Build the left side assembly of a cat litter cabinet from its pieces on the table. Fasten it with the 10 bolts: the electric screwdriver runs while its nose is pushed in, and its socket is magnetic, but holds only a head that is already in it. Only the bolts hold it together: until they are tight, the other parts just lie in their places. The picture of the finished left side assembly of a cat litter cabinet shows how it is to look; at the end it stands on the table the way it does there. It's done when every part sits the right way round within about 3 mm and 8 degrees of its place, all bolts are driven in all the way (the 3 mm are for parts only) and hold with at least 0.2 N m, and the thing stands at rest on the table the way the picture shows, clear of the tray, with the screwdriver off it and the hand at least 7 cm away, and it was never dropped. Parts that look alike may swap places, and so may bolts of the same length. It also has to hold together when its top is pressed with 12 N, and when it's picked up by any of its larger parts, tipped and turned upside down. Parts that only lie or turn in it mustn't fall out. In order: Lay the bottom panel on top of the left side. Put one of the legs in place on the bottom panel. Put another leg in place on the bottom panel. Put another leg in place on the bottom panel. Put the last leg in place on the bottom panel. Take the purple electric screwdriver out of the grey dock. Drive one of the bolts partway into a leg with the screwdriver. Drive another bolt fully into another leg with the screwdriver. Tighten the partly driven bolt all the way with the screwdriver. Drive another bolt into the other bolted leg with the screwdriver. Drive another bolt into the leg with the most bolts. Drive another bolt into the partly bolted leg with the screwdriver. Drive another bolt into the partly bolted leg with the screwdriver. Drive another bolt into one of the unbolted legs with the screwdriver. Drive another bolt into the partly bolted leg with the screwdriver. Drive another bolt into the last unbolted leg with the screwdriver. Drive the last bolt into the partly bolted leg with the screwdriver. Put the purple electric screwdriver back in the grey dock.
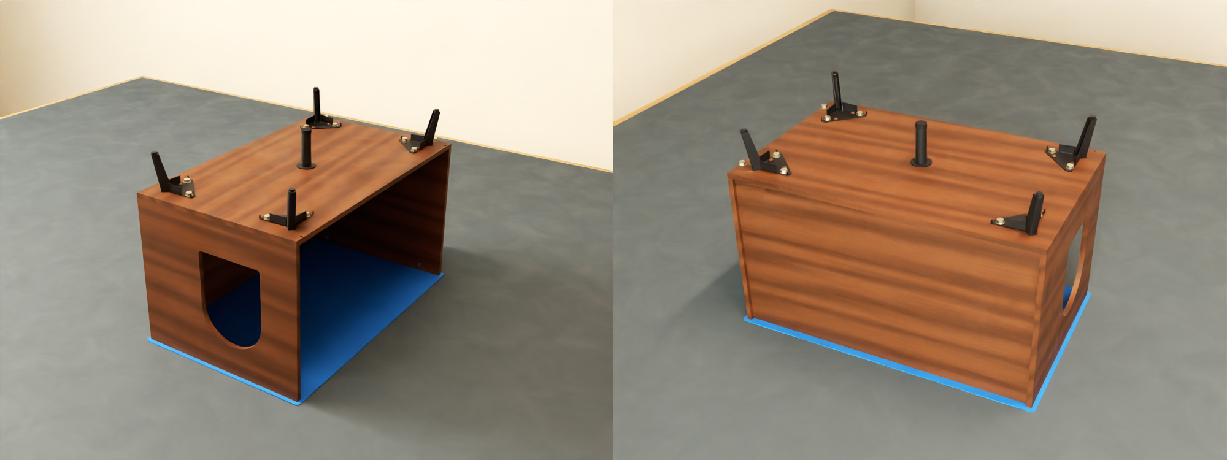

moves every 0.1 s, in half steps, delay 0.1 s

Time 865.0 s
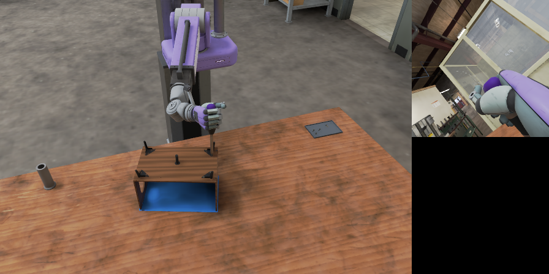C539 R517662484599488493490468406000t537565601i519531574m506528574r492526569l480527569e472674536

R498496504500500500500
hold
Rm500501499
R498498502
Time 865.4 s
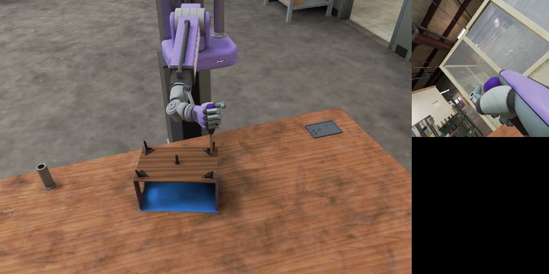C539 R516662484599487493489468406000t536565602i519531574m506529574r492526569l480527569e472674537

hold
Ri501499492
R500496500
hold
hold
Rm500500498
Rr499503484
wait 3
Rm500499499
hold
Rt497504498
hold
R500494500
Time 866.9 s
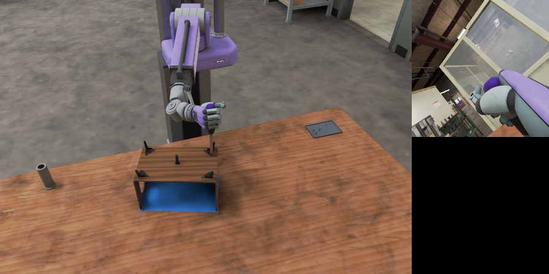C539 R517662484599487493489468406000t536565602i519531573m505528574r491526569l480527569e472674537

Rl502500485
Rr500503483
Rm500500498
hold
R498498500l503500485
hold
R498500502
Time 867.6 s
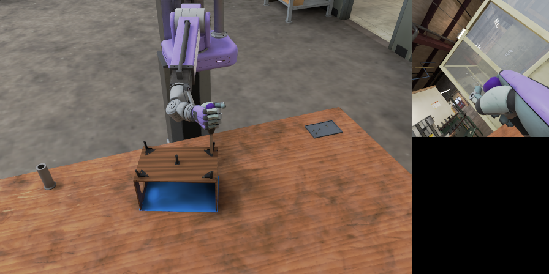C539 R517662483599487493489468406000t536565602i519531573m505529574r492526569l480527569e472674536

Rt498504498m500501499
hold
Ri502500493
R500500502
Rr500503484
R498502502l503501485
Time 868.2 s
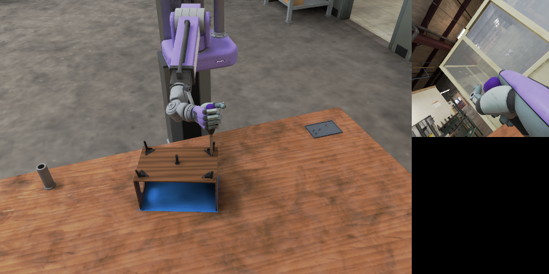C539 R517662484599487493489468406000t536565602i519532574m505529574r492526569l480527569e472675536

hold
R498502502m500500498
Ri501499492
R500502502
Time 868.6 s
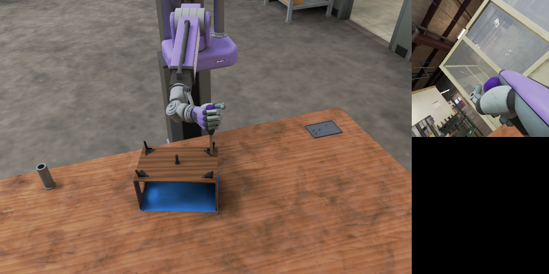C539 R516663484599487493489468406000t536565602i519532574m505529574r492526569l480527569e472675536

Rt499504497
Rm500499499
Rl503500485
hold
hold
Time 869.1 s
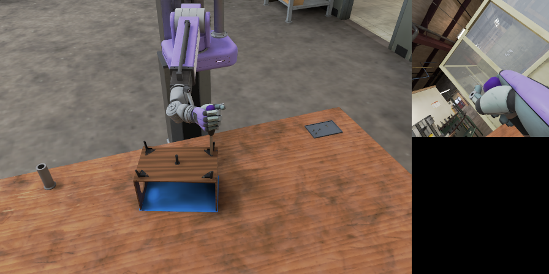C539 R516664484599487493489468406000t537566601i519532574m505528574r492526569l480527569e472676536

R500500502t498503499
hold
Ri500499492
R498498502m500500498
hold
R498500500
hold
R500498502
Ri501498493
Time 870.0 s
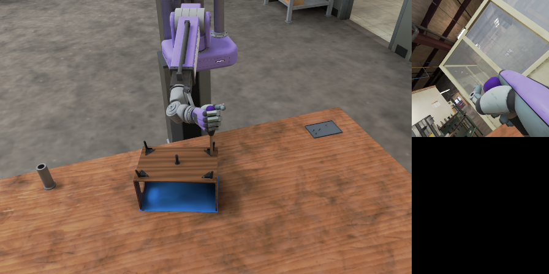C539 R517664484599487493489468406000t536565602i519532573m505529574r492526569l480527569e472676537

Rm500501499
hold
hold
hold
hold
Rt497503498
hold
hold
Ri501499492m500500498
hold
Rt498503499
hold
Rm500499499
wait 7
Rm501500498
Rl502500485
hold
hold
Rm500501499l503500485
Rt499504498
Rr500503483
hold
R498498500500500500500m499500498
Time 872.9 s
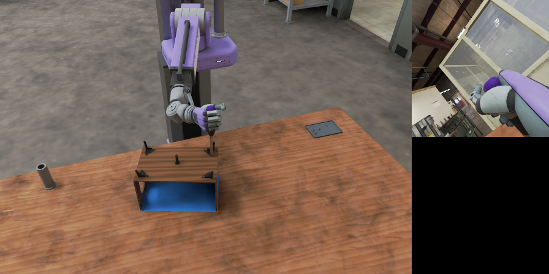C539 R517664484599487493489468406000t537565602i519531574m506529574r492526569l480527569e472676537

R498500502500500498500
R498502502
R498504502500500498500
R498506500500500496500
R498506500m500500499
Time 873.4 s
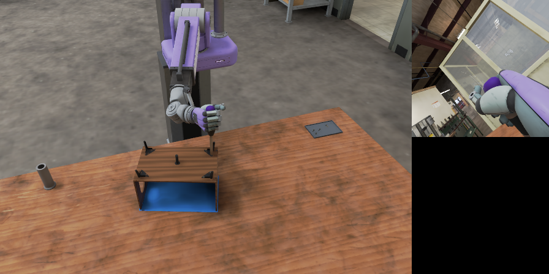C539 R516664484599486493489468406000t537565602i519531574m505529574r492526569l480527569e472677536

hold
R500504500
hold
hold
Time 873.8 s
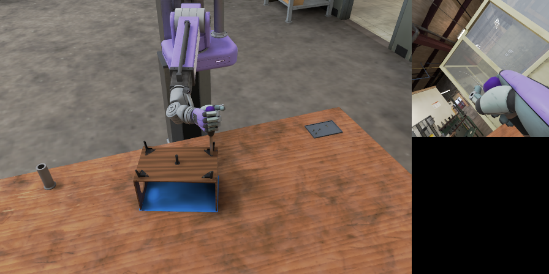C539 R516665484599486493489468406000t537565602i519531574m505529574r492526569l480527569e472677536

hold
hold
Rl503500484
Rt498504498m501499499
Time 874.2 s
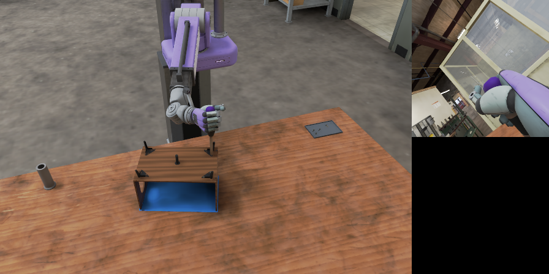C539 R516665484599486493489468406000t537565602i519531573m505529574r492526569l480527569e472677536

R498504500
hold
hold
Rt497504497r499503484
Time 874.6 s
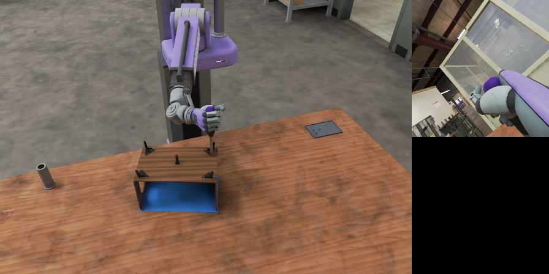C539 R516665484599486494489468406000t537565602i519531573m506528574r492526569l480527569e472677536

hold
hold
R500504498m499500498
hold
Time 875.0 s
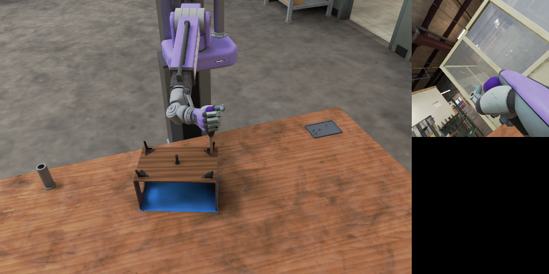C539 R516665484599486494489468406000t536566601i519531573m506528574r492526569l480527569e472677536

R498504500t498503499
Rm500501499
hold
hold
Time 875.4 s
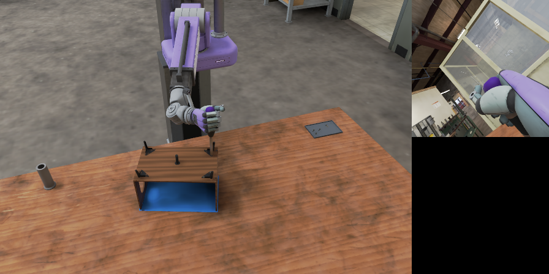C539 R516665484599486493489468406000t536566601i519531573m505529574r492526569l480527569e472678536

hold
hold
hold
R500504500
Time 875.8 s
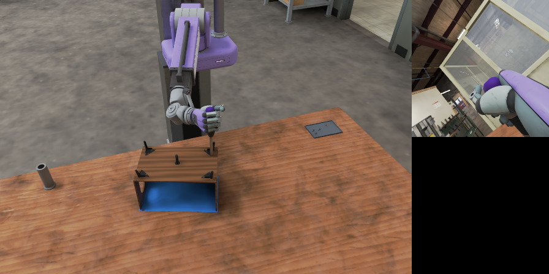C539 R516665484599486494489468406000t536565602i519531573m505529574r492526569l480527569e472678536

hold
Rm500500498l503500485
hold
hold
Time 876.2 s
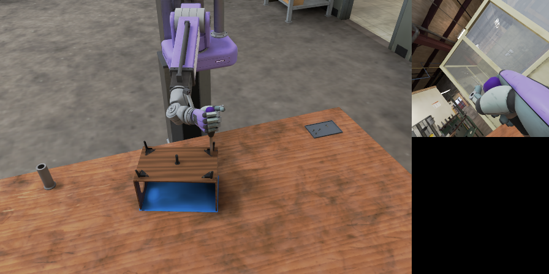C539 R516666484599486494489468406000t536565602i519531573m505529574r492526569l480527569e472678536

hold
R498504500
Rm500499499
Rt498503499
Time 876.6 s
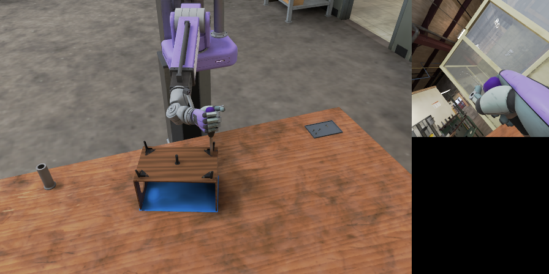C539 R516666484599486494489468406000t536565602i519531573m505529574r492526569l480527569e472678536

Rr500503483
hold
hold
hold
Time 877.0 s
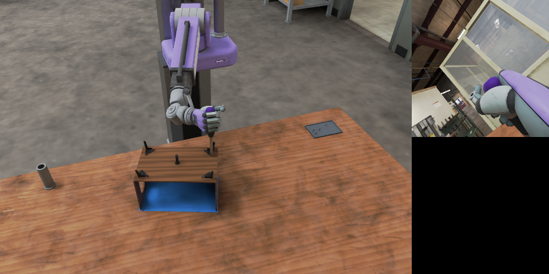C539 R516666484599486494489468406000t536565602i519531573m505528574r492526569l480527569e472678536

Rm500500498
Ri500500493
hold
Rt498503498
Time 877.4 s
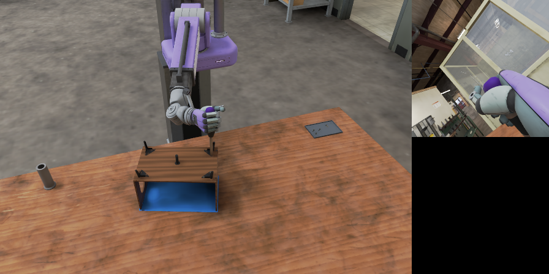C539 R516666484599486494489468406000t536565602i519532573m505528574r492526569l480527569e472678536

hold
Rm500501499
hold
Ri501499493
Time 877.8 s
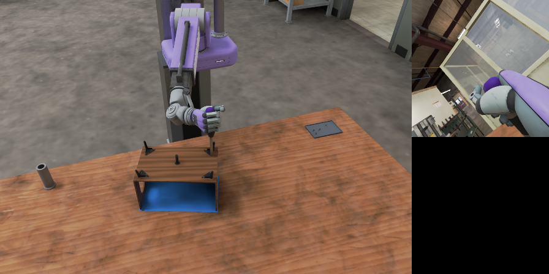C539 R516666484599486494490468406000t536565602i519532573m505529574r492526569l480527569e472678536

hold
hold
hold
hold
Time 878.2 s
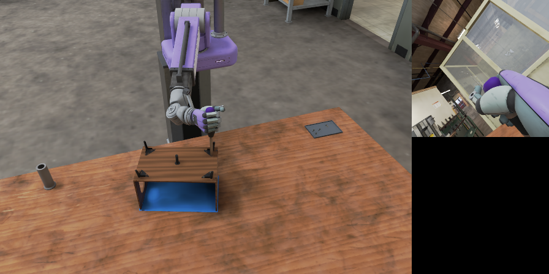C539 R516666484599486494489468406000t536565602i519532573m505529574r492526569l480527569e472678536

Rr499503484
hold
Rm501500499
hold
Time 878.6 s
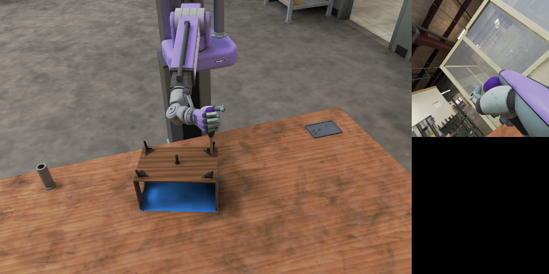C539 R516666484599486494489468406000t536565602i519532573m505529574r492526569l480527569e472678536

R500502498
R500498498502500498500i501498493
R500496498502500500500l502500485
R500496500m500499499
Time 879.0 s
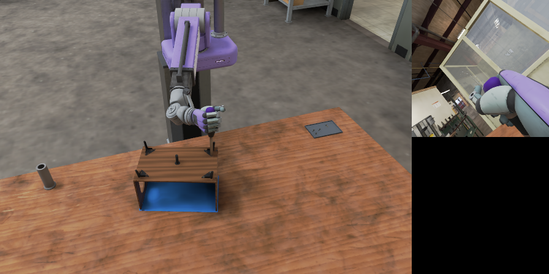C539 R516665484599486494490468406000t536565602i519532574m506529574r492526569l480527569e472677536

R500496500500500500500
Rm499499498
R498500502
R498502502t498504498
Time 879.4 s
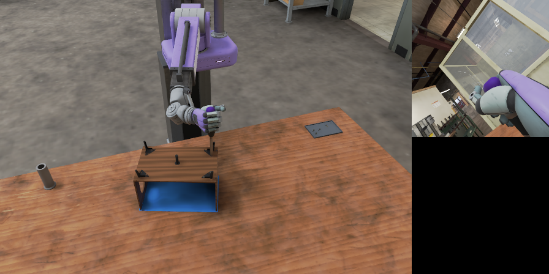C539 R516665484599487494490469406000t536565602i519531574m506528574r491526569l480527569e472677536

R500504500500500498500i501499492m500500499l503500485
R498506500500500496500
R498506502m500501499
hold
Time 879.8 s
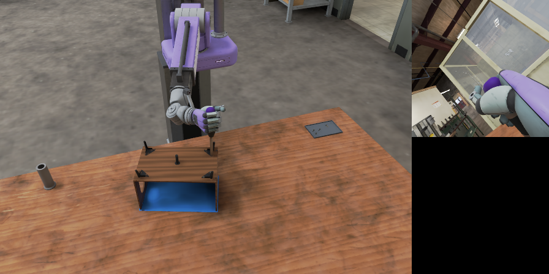C539 R516666484599486494490468406000t536565602i519531574m505528574r491526569l480527569e472678536

Rr500503484
hold
R498502500500502496500
hold
